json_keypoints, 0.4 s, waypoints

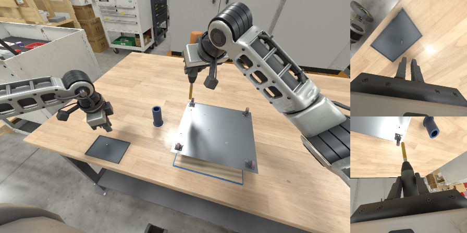R 558 83 277, 57 37 -74, -53 85 1, 34. L 388 363 88, 13 4 -99, 81 58 14, 13. Base. Head 16 46. Camera 118 22 506, 67 19 -72, 27 -96 0
{"right": {"points": [489.5, 38.8, 365.7, 572.4, 59.9, 277.2, 543.4, 105.6, 277.6]}, "left": {"points": [371.4, 357.5, 206.6, 401.0, 372.4, 90.1, 374.1, 353.1, 85.6]}, "base": [0.0, 0.0, 0.000], "head": [0.273, 0.801]}

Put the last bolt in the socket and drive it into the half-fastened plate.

{"right": {"points": [489.1, 38.4, 366.8, 562.9, 74.0, 278.5, 552.2, 91.0, 278.7]}, "left": {"points": [360.6, 367.3, 164.6, 374.1, 379.4, 44.9, 350.3, 356.0, 44.5]}, "base": [0.1, 0.1, 0.000], "head": [0.275, 0.801]}
